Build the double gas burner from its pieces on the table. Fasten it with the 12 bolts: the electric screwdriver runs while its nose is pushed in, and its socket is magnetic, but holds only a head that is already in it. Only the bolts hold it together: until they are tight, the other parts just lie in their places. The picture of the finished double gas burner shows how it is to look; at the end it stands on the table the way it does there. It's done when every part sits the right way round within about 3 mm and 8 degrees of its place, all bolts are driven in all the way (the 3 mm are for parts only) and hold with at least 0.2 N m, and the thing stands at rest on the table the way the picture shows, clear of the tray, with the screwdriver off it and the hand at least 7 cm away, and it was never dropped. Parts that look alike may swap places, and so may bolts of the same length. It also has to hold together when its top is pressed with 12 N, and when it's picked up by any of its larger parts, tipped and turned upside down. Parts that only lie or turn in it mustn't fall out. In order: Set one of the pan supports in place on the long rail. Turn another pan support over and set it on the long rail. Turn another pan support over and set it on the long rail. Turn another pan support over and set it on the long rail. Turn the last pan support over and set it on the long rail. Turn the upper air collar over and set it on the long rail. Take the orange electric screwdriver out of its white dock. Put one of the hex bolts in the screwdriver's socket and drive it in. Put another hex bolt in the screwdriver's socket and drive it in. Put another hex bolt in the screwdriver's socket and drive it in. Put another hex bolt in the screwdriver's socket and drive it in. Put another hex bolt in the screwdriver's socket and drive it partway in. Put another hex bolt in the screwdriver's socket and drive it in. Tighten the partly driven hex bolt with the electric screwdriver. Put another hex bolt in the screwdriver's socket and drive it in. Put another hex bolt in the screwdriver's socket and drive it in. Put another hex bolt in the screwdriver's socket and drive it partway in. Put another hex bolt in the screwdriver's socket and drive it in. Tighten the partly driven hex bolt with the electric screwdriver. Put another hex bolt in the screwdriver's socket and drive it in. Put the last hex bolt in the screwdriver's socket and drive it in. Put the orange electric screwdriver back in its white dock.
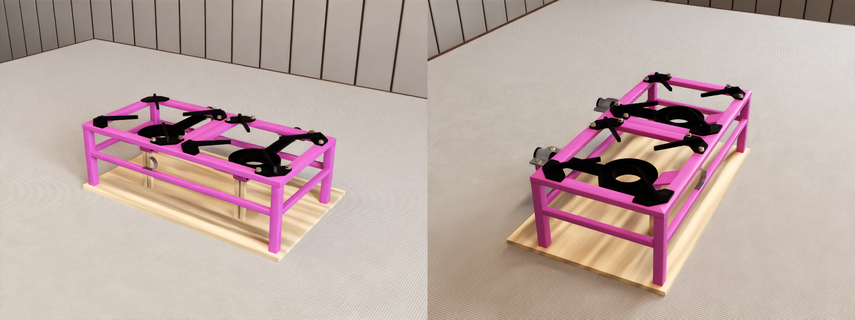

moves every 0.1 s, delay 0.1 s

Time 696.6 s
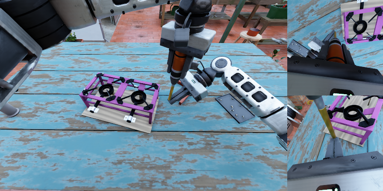C550 R527594321423557471466501594002e601572272 L526557321501600500422500562034e456514305 E500550

L500501499500512500500
L500501499500511500500
L500501500499508500500
hold
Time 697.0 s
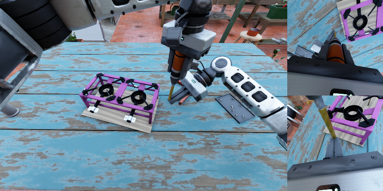C550 R527594321423557471466500594002e601572272 L526557321501600501433500574034e456514305 E500550

hold
hold
Le506529503
hold
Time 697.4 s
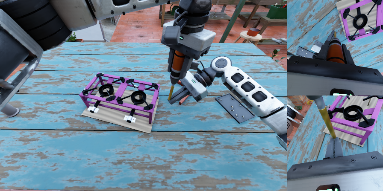C550 R527593321423557471466500594002e601572272 L526557321501600500434500576034e456515305 E500550

hold
hold
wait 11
L500501499
hold
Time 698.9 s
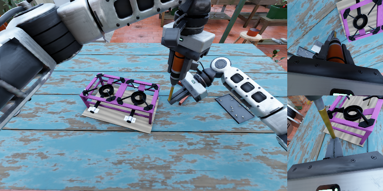C550 R527594321423557471466500594002e601572272 L526558321501600500434501575034e457522306 E500550

L500501498500498500500
L500501499500493500500
L500501499500490500500
L500501499500489500500
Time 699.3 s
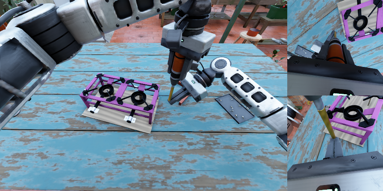C550 R527594321423557471465500594002e601572272 L526558320501600500430500571034e457522306 E500550

L500500499500489500500
L500500500499489500500
L500500500499488500500
L500500499499488500500
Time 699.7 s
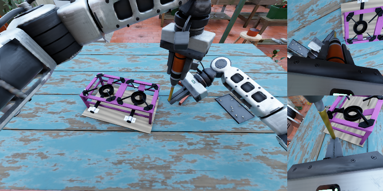C550 R527594321423557471466500594001e601572272 L526558320501600500419500558034e457523306 E500550

L500500499500489500500
L500500499499489500500
L500499500499491500500
hold
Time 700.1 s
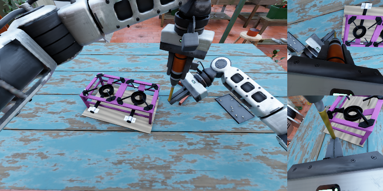C550 R527594321423557471465500594002e601572272 L526559320501600500410500544034e457523306 E500550

hold
hold
hold
Le506519499
Re501501501
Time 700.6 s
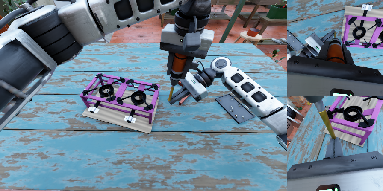C550 R527594321423556471466500594002e601572272 L526558320501600501409500542034e458523306 E500550

hold
hold
hold
L500500500
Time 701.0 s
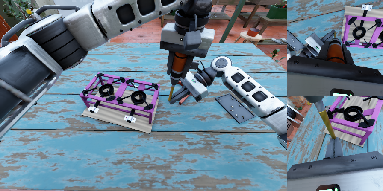C550 R527593321423557471465500594002e602572273 L526558321501600500409500542034e459526306 E500550

hold
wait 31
R500500500500500500515
R500500500500500500511
hold
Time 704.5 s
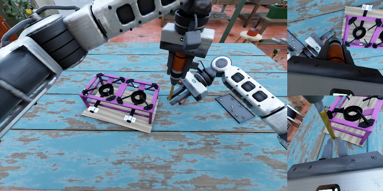C550 R527593321423557471466500594015e602572273 L526558320501600500409501542034e459526306 E500550

hold
R501500500 L499497500
R503498501 L499494499
R508496503501499499496 L496489500e496490500
R516496503504498498500e506493500 L491484500e490483501
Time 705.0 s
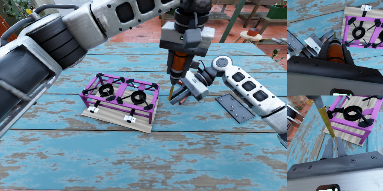C550 R528593321423557471465500594007e602571273 L526557320501600500409501542034e459526306 E500550

R526498504507496496500 L483480501e482478501
R536501505512493494500 L473480499e471475501
R543505507515490492500 L463485499e461476499
R548507508518487490500 L456490500e453475495
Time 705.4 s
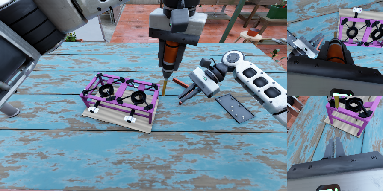C550 R540593323429565474458491590007e606568272 L517550320501600500409501542034e451518307 E500550

R551509508519485488500 L451496500e448476491
R553509507518484487500 L449499500e449485489
R554510507517484487500 L449501500
R554512508516483487500 L449501500
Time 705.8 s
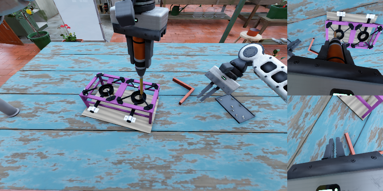C550 R562596326447582480437478574007e612561270 L496548320501600500409501542034e430509303 E500550

R555512508515482487500 L449500500e455497482
R554512507514481486500 L449501500e457494478
R555511507514481485500 L454502500
R554510507512480485500 L462504500
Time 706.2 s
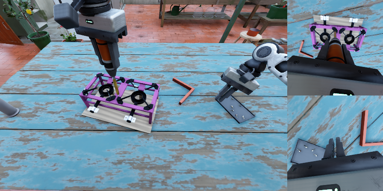C550 R586601330469594488415479549007e617556266 L474549320501600500409501542034e410509296 E500550

R553509508510480485500 L472505500
R549508509509482486500 L483506499
R543509507507484487500 L491506499
R533509505505488490500 L497505500
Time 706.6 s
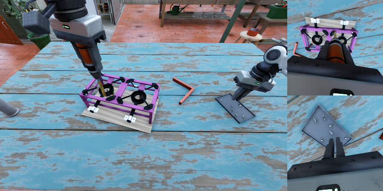C550 R606602332492600496403493521007e619550262 L462549318501600500409501542034e399510288 E500550

R522508503503492493500
R512507501501496496500 L501500500
R505505500501498498500
hold
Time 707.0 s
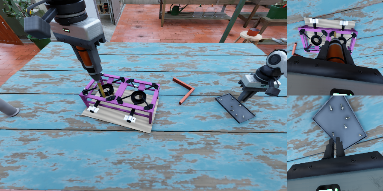C550 R615606333501600499401501510007e619549261 L462550318501600500409500542034e398511288 E500550

L500499500
R499500500
hold
hold
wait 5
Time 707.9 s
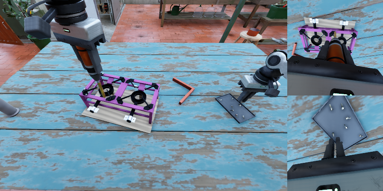C550 R615606333501600500401501510007e619549261 L462551319501600500409500542034e398511288 E500550

hold
hold
hold
hold
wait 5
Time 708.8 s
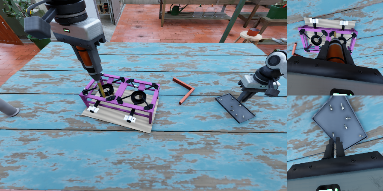C550 R614606333501600500401501510007e619549261 L462550319501600500409500542034e398511288 E500550

hold
hold
hold
hold
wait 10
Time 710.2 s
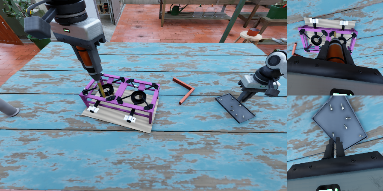C550 R615606333501600500401501510007e619549261 L462550319501600500409500542034e398511288 E500550

hold
hold
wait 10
L501501500
L501503501
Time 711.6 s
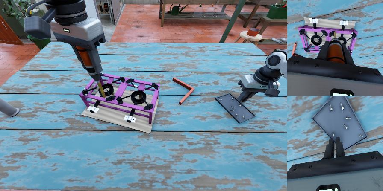C550 R615606333501600500401501510007e619549261 L462550319501600500409500542034e398511288 E500550

L501503501
L501503501
L501503500
L501504500
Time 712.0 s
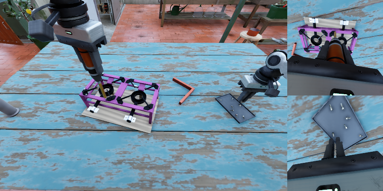C550 R615606333501600500401501510007e619549261 L462552319501600500409500542034e398511288 E500550

hold
hold
hold
hold
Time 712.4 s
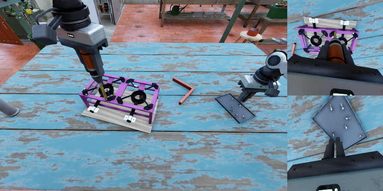C550 R615606333501600500401501510007e619549261 L463553319501600500409501542034e398512289 E500550

Le501510503
hold
hold
hold
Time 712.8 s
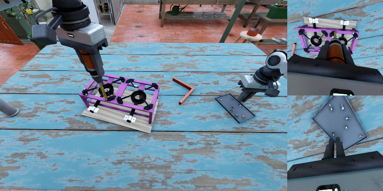C550 R614606333501600500401501510007e619549261 L463553319501600500409501542034e398515289 E500550

hold
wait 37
L500500500
L500502500
L500502500
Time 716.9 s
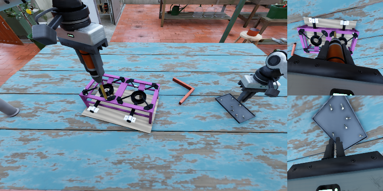C550 R615606333501600500401501510007e619549261 L463553319501600500409500542034e398515289 E500550

L500502500
hold
hold
hold
hold
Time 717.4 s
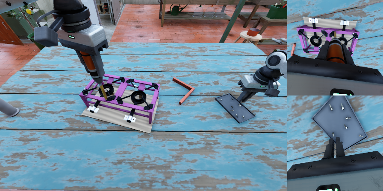C550 R615606333501600500401501510007e619549261 L463554319501600500409500542034e398515289 E500550

Le501509502
Re500497500
hold
hold
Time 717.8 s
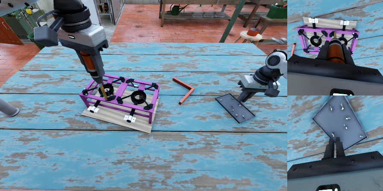C550 R616608334501600500401501510007e621552262 L464556321500600500409500542034e400519292 E500550

hold
hold
hold
hold
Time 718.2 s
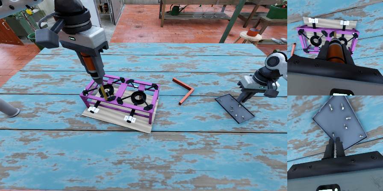C550 R616609334501600500401501510007e620552262 L464557321501600500409500542034e400520292 E500550

hold
hold
hold
hold
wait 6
